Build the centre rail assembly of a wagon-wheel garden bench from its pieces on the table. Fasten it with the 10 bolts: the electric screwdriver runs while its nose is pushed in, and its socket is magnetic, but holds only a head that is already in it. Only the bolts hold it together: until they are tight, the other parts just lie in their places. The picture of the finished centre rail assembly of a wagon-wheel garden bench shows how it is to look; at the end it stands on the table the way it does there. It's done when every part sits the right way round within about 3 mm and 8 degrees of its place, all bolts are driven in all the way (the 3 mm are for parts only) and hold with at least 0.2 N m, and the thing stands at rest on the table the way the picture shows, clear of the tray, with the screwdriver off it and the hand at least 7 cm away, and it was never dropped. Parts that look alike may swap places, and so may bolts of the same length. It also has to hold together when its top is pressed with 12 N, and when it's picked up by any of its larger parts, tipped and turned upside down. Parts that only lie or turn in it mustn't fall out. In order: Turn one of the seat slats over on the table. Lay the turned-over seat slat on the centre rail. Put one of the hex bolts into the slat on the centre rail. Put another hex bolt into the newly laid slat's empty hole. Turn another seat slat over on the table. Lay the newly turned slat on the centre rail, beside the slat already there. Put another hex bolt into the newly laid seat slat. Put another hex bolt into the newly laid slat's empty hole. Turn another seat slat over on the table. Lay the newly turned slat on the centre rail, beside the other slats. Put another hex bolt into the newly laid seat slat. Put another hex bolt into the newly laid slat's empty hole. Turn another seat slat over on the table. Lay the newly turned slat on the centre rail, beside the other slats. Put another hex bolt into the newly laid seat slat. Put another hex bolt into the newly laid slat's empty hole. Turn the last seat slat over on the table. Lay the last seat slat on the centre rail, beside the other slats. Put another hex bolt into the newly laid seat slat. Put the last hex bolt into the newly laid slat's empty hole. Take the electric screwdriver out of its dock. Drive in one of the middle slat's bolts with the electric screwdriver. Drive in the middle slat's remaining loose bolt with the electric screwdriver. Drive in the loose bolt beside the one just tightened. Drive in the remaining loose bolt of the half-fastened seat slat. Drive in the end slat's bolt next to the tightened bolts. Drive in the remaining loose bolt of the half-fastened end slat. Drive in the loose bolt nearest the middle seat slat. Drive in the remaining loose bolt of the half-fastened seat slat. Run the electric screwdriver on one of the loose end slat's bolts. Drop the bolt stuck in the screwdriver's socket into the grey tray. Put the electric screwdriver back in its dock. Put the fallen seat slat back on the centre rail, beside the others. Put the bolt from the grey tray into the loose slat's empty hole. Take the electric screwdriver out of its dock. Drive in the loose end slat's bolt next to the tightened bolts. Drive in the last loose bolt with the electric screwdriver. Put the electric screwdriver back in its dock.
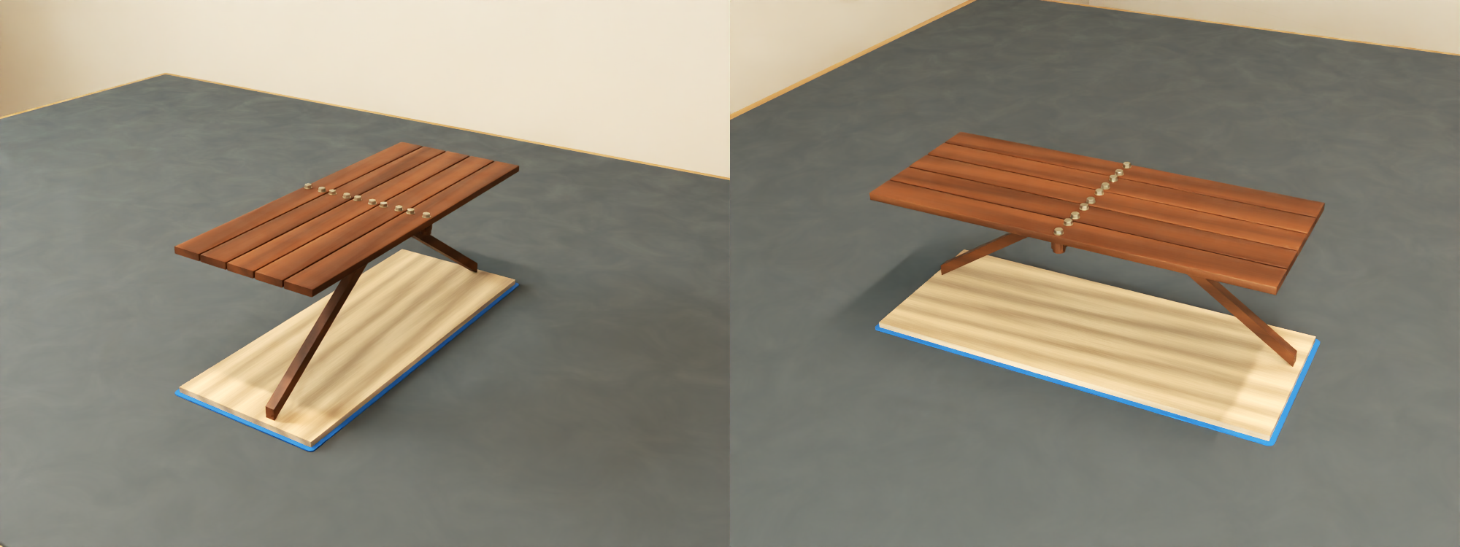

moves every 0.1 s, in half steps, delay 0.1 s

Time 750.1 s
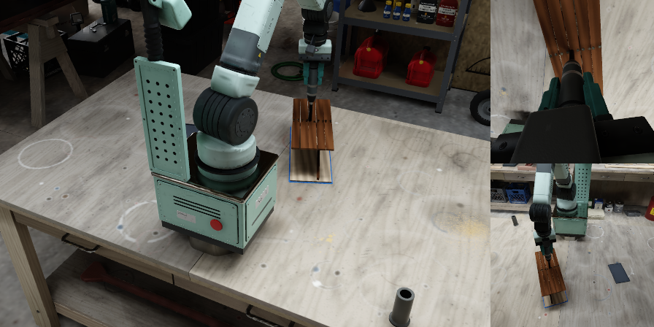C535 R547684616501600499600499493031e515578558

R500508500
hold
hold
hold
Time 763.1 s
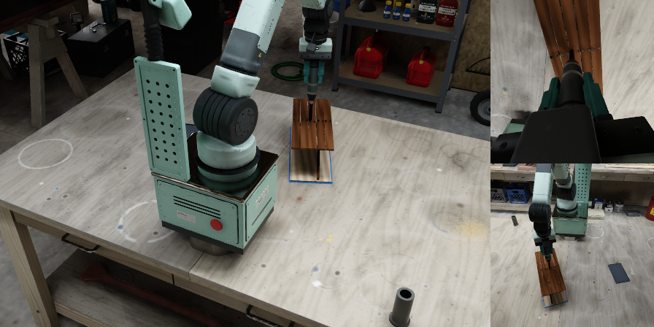C535 R548684617500600499600500493031e515579559

R496498499
R496496501
R496498501
hold
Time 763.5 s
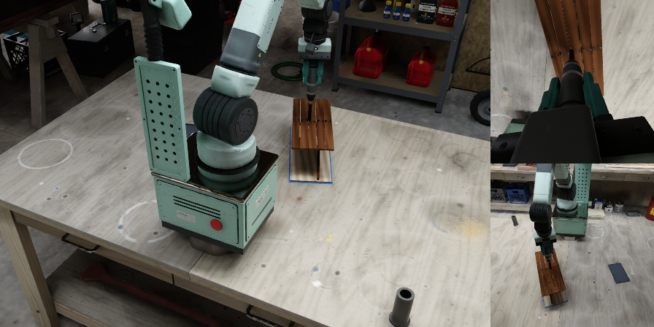C535 R547684617500600499600500492031e515579559

hold
hold
hold
R500496500
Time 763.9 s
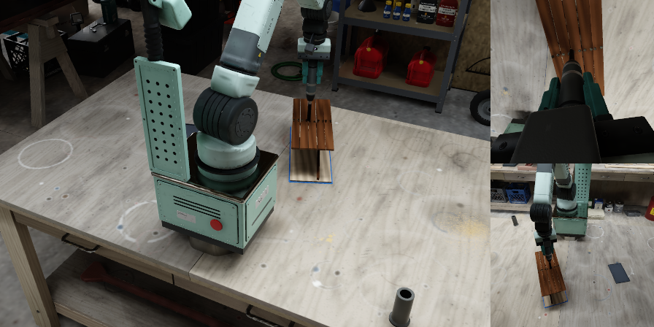C535 R547684617500600499600500493031e515579559

hold
R502492502
R502490500
R500488498
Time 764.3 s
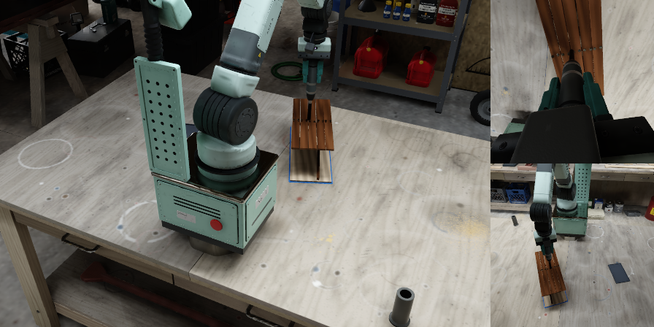C535 R547683617500600499600500493031e515578558

hold
R500496500
hold
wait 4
R497496505
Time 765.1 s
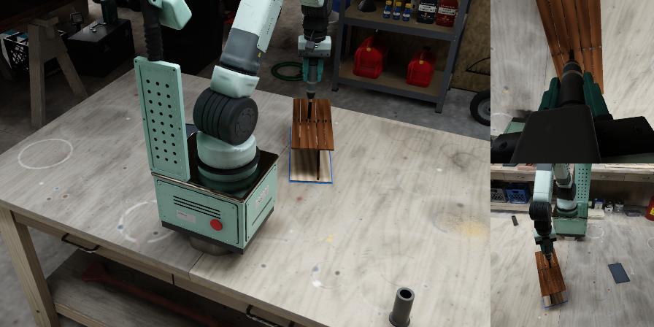C535 R547682617500600499600500493031e514578558

R496494509
R494494511
R496494509502500500500
hold
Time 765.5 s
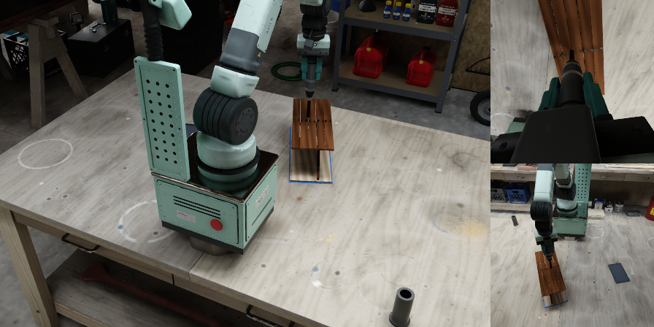C535 R546681619500600499600500493031e514578558

hold
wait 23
R500500498
R497500495
R496500491500500498500
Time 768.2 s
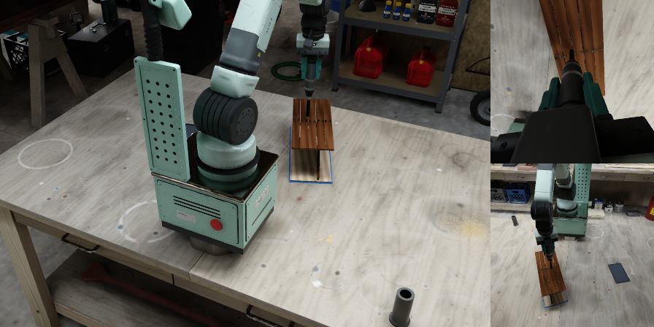C535 R546681619500600500600500492031e514578558

R496500489
R496502489
R496502491
R495504493
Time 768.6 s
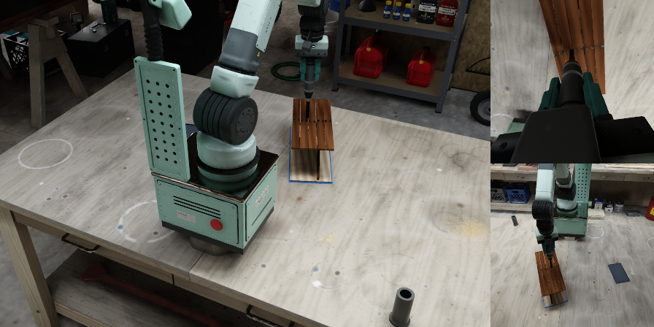C535 R545682617501600500600499493031e513577557

hold
R498500498
hold
hold
hold
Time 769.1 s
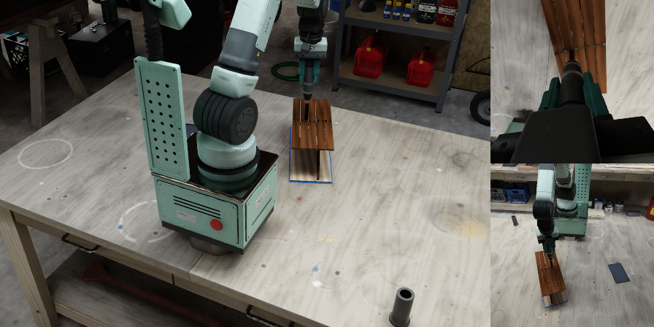C535 R544682616501600500600499493031e513577557

R500500502
R500502502
hold
R500502500
R500498500
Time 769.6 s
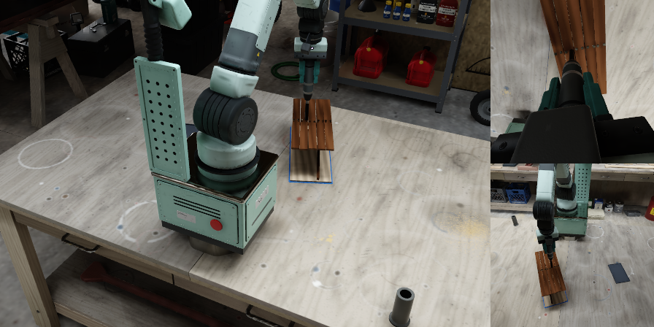C535 R544683616501600499600499493031e513577557

hold
hold
hold
hold
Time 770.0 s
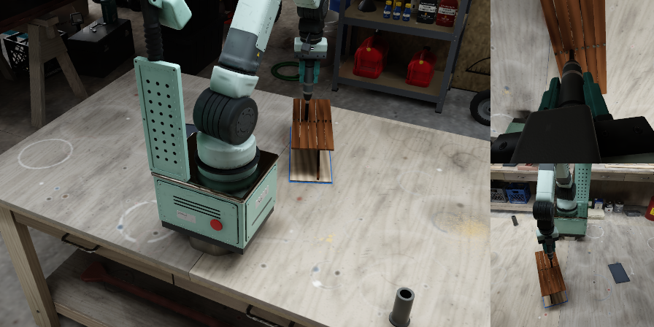C535 R544683616501600500600499493031e513577557

hold
hold
hold
hold
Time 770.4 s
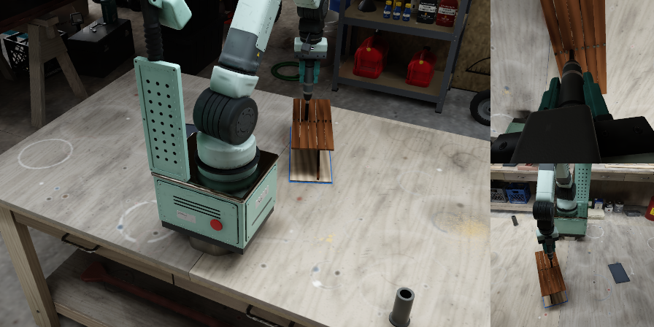C535 R544683616501600500600499493031e513577557

hold
hold
hold
hold
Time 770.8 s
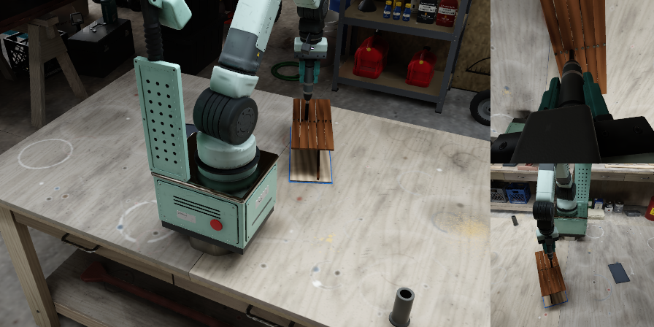C535 R544683616501600500600499493031e513577557

hold
hold
hold
hold
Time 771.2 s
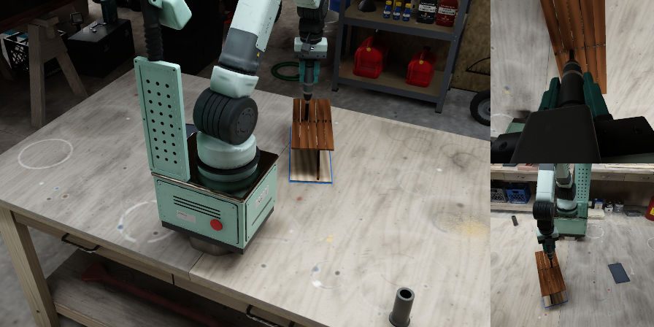C535 R544683616501600500600499493031e513577557

hold
hold
hold
hold
